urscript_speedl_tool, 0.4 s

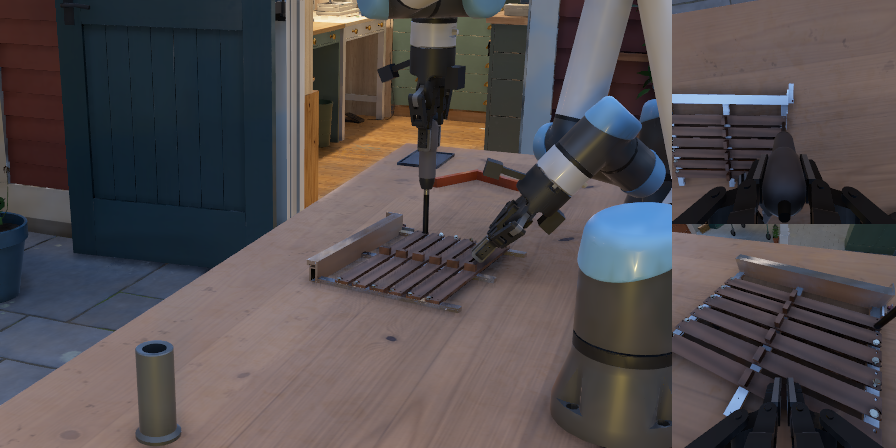R 245 474 1426, -65 76 7, 11 1 99, 6. L 162 327 1581, 0 100 -1, 49 1 87, 34. Camera 513, 0 29 96, 100 -1 0

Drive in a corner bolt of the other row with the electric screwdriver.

speedl(in_tool([0.000, 0.000, 0.000, 0.00, 0.00, 0.00]), a=5) # right
rq_move(231) # right
speedl(in_tool([0.000, 0.000, 0.000, 0.00, 0.00, 0.00]), a=5) # left
rq_move(183) # left
